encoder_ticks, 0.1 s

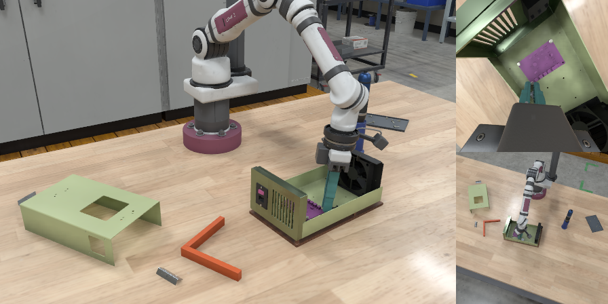R joints -5 53 79 -22 58 118, 480 23 40, -2 -9 -100, -83 55 -4, 6. Camera 1120 -579 583, -78 44 -44, 49 87 0
1987,2648,2950,1796,2703,3392,6

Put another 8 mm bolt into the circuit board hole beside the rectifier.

1987,2651,2950,1796,2699,3394,0
